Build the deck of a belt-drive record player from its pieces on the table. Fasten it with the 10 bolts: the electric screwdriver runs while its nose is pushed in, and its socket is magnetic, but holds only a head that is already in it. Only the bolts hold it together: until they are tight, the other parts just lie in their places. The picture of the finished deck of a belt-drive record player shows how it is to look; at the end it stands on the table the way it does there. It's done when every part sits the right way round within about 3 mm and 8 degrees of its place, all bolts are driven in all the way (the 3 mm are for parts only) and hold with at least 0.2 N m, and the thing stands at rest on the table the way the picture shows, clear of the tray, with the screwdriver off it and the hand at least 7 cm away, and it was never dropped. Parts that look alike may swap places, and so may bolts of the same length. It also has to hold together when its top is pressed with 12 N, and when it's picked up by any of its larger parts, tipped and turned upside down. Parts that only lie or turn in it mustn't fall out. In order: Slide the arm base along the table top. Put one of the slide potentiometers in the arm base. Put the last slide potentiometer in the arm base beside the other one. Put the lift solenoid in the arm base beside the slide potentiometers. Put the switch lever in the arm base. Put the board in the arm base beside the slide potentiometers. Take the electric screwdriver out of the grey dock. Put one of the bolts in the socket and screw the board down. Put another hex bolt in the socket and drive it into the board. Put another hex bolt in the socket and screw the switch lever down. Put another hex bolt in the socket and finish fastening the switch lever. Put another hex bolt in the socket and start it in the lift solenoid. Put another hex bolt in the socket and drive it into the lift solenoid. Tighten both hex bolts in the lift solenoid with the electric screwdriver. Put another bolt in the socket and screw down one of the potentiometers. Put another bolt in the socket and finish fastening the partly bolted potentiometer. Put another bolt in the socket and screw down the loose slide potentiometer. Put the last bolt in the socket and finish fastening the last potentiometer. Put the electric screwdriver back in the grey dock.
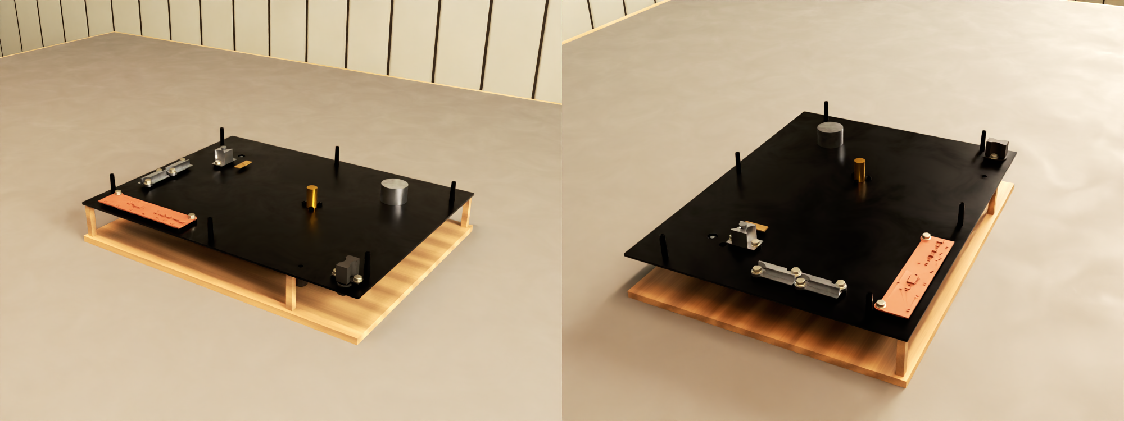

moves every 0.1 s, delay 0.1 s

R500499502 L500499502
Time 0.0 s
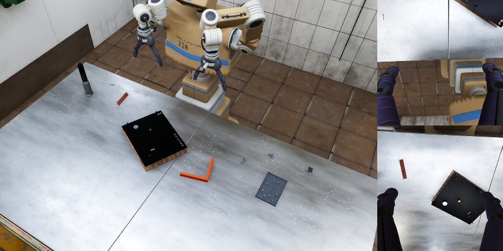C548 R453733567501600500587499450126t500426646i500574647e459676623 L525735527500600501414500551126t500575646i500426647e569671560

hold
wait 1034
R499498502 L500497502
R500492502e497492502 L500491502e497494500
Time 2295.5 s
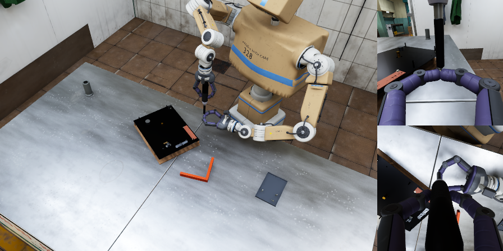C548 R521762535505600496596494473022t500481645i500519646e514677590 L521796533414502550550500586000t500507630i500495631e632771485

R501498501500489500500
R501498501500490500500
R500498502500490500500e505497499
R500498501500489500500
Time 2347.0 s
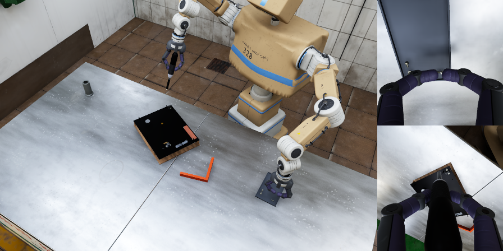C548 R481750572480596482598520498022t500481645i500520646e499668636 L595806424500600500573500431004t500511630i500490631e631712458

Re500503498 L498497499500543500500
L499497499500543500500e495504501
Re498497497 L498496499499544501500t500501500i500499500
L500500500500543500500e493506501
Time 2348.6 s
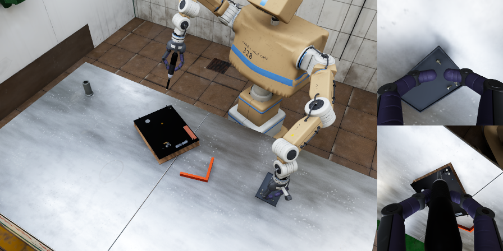C548 R481750572480596482598520498022t500481645i500519646e499668637 L591806421500600500405500468009t500513630i500487631e625714459

hold
hold
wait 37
L501501502500501500500i500501500
Rt500529485 L501507502500502500500
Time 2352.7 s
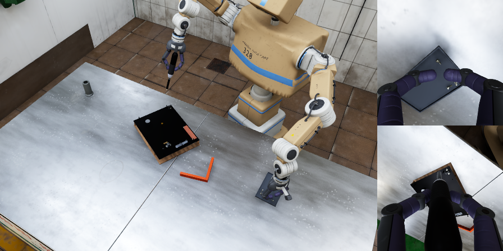C548 R481750572480596482598520498022t500481645i500519646e499668637 L591806421500600500405500468009t500513630i500487631e625714459

L501512502500503501500t500498499i500502499
L501513502500503501500t500499500i500501500
L501511501500503500500
L501509502
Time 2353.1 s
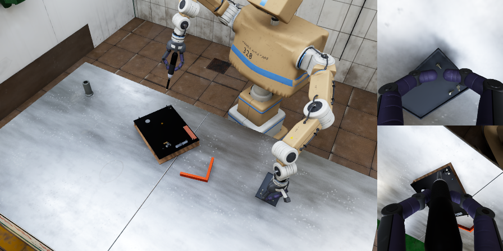C548 R481750572480596482598520498022t500481645i500520646e499668637 L591811421499600500404499472006t500512630i500489630e624718460

L501506502
hold
hold
hold
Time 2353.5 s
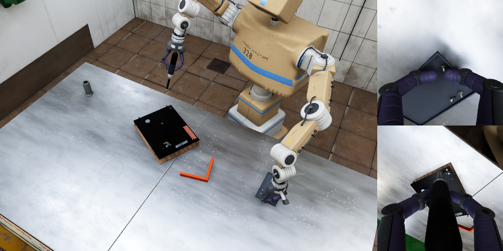C548 R481750572480596482598520498022t500481645i500520646e499668637 L591814421500600500404500473007t500512630i500489631e623719460

hold
hold
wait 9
L502498503
hold
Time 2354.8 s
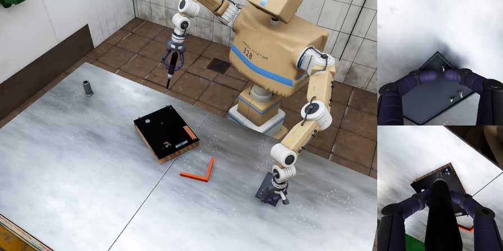C548 R481750572480596482598520498022t500481645i500520646e499668637 L591814421500600500404500473007t500512630i500489631e624719460

L502498503
hold
L501498502
hold
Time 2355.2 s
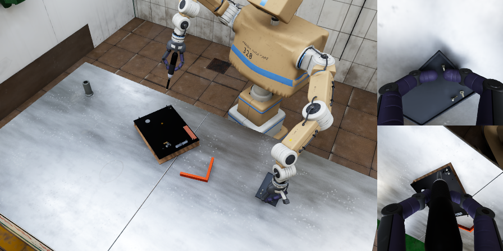C548 R481750572480596482598520498022t500481645i500520646e499668637 L591814422500600500404500473007t500512630i500489631e624719460

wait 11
L501499502
L501500502
L502501502
hold
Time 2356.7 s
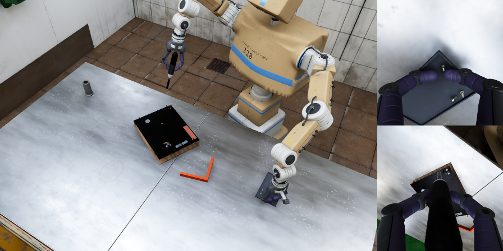C548 R481750572480596482598520498022t500481645i500520646e499668637 L591814422500600500404500473007t500512630i500489631e624719460

L501500501
L501498501
hold
hold
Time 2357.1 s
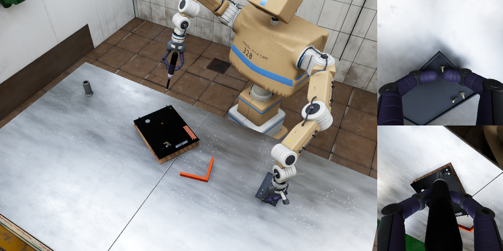C548 R481750572480596482598520498022t500481645i500520646e499668637 L592814422500600500404500473006t500512630i500489631e624719460

hold
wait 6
Lt500496500i500505500
hold
Lt500496500i500505500
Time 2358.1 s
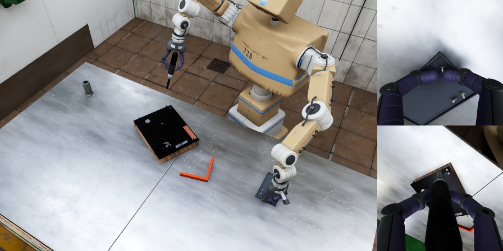C548 R481750572480596482598520498022t500481645i500520646e499668637 L592814422500600500404500473002t500510630i500491631e624719460

L500499502t500496500i500504500
Lt500501500i500501499
Lt500499499i500504498
hold
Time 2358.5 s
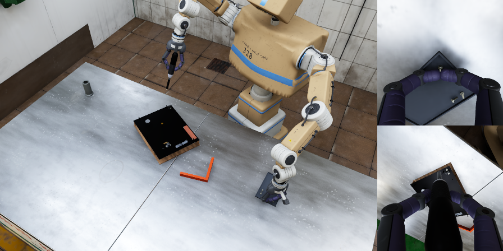C548 R481750572480596482598520498022t500481645i500520646e499668637 L591815422500600500404500473000t500508630i500494630e624719460

L501499501
hold
hold
hold
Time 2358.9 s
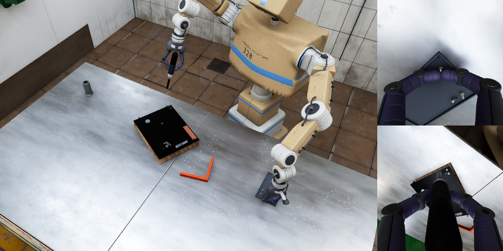C548 R481750572480596482598520498022t500481645i500520646e499668637 L591815422500600500404500473000t500508630i500494630e624720460

hold
hold
hold
hold
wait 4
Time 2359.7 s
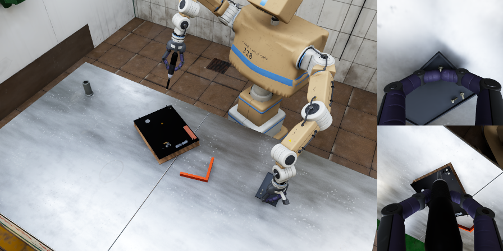C548 R481750572480596482598520498022t500481645i500520646e499668636 L591815422500600500404500473000t500508630i500494630e624720460

hold
hold
hold
hold
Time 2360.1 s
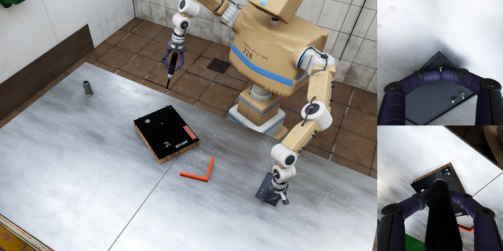C548 R481750572480596482598520498022t500481645i500520646e499668636 L591815422500600500404500473000t500508630i500494630e624720460

L501492502t500496498i500506496
L501483502t500495497i500508495
L501478502
L502479502
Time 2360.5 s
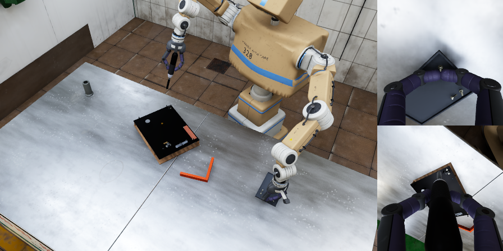C548 R481750572480596482598520498022t500481645i500520646e499668637 L591811421499600500404499473000t500508630i500494630e625716459

L502484502
hold
hold
hold
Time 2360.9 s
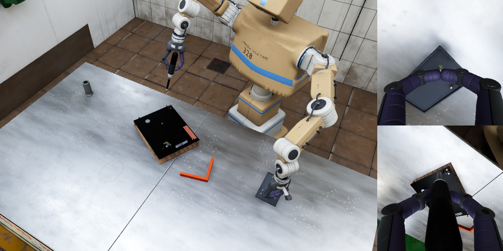C548 R481750572480596482598520498022t500481645i500520646e499668637 L592806422499600500404500473000t500508630i500494630e626714459

hold
hold
hold
hold
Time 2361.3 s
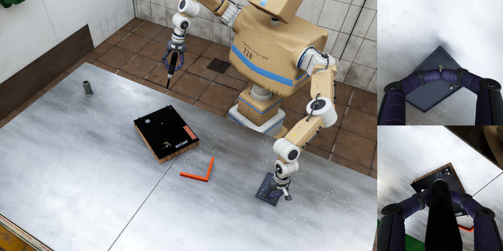C548 R481750572480596482598520498022t500481645i500520646e499668637 L592806422500600500404500473000t500507629i500494630e626714459

hold
hold
hold
hold
hold
hold
Lt500496498
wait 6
L501499502
L500506502
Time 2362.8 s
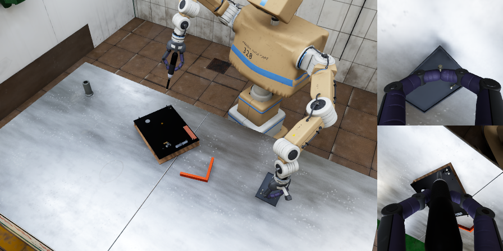C548 R481750572480596482598520498022t500481645i500520646e499668637 L592806422500600500404500473000t500507629i500494631e626714459

L499513503
L499515502i500509494
L499514501
L500508502
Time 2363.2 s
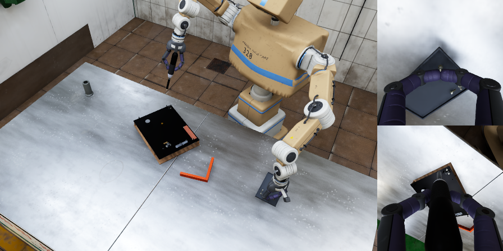C548 R481750572480596482598520498022t500481645i500520646e499668637 L591812422500600501404500473000t500507629i500494631e624718460

hold
hold
hold
hold
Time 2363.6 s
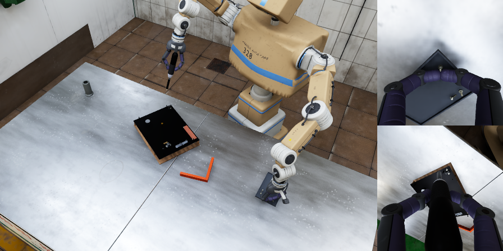C548 R481750572480596482598520498022t500481645i500520646e499668637 L591813422500600500404500473000t500507629i500494631e624719460

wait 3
L501499502
L501500502
L501502502
L501502502
L502502501
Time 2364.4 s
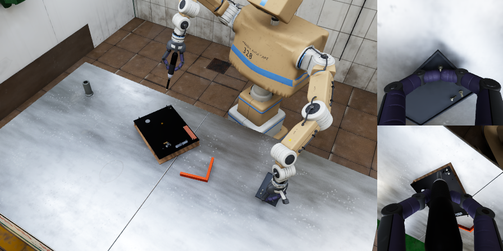C548 R481750572480596482598520498022t500481645i500520646e499668637 L591814422500600500404500473000t500507629i500494631e624719460

L501501501
L501498502
Lt500497499
hold
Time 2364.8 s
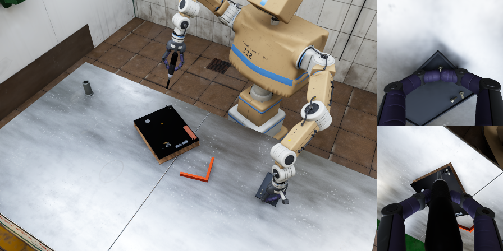C548 R481750572480596482598520498022t500481645i500520646e499668636 L591815422500600500404500473000t500507629i500494631e624719460

hold
hold
hold
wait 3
Li500507495
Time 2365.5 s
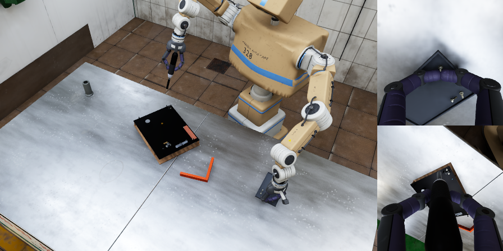C548 R481750572480596482598520498022t500481645i500520646e499668637 L591815422500600500404500473000t500507629i500495631e624719460

Lt500499499i500503498
L501498501t500501500i500499500
Lt500503500i500497500
Lt500504500i500495500
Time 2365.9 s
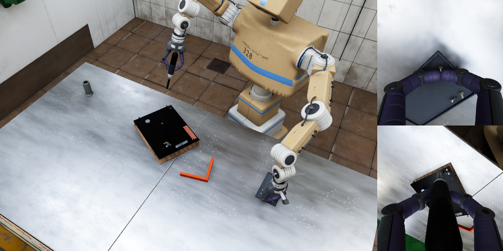C548 R481750572480596482598520498022t500481645i500520646e499668637 L591815422500600500404500473000t500509629i500494630e623720460

Lt500503500i500495500
hold
hold
Lt500501501
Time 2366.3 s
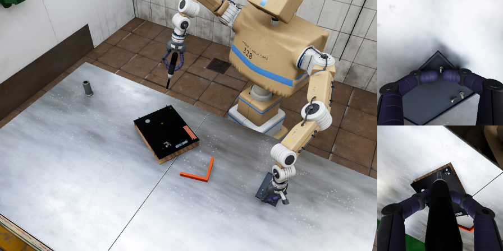C548 R481750572480596482598520498022t500481645i500520646e499668637 L591814422500600500404500473005t500511629i500489631e623719460

hold
hold
hold
hold
hold
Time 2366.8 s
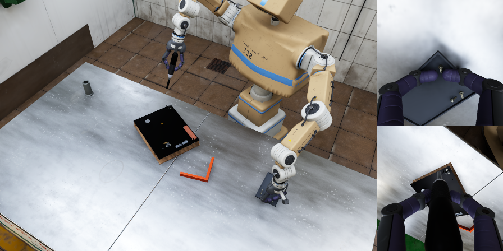C548 R481750572480596482598520498022t500481645i500520646e499668637 L591814422499600500404500473005t500511630i500489631e624719460

hold
hold
hold
L501497502t500503501i500498500
L501490502
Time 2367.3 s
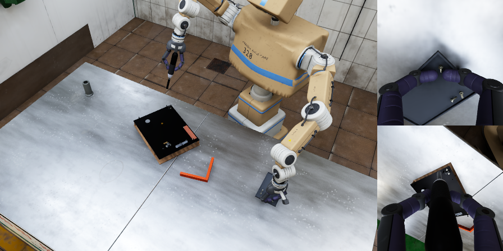C548 R481750572480596482598520498022t500481645i500520646e499668636 L591814422499600500404500473007t500512630i500489631e624719460

L501481502t500505500i500495500
L502479503
L502481503
L502488503i500499500
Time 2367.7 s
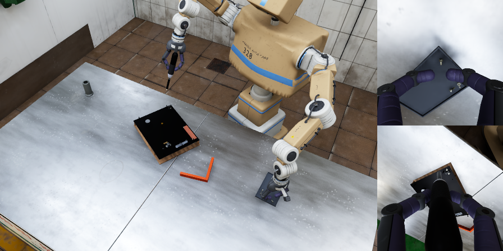C548 R481750572480596482598520498022t500481645i500520646e499668637 L591807422499600500404499473016t500517630i500484631e626714459

hold
hold
hold
hold
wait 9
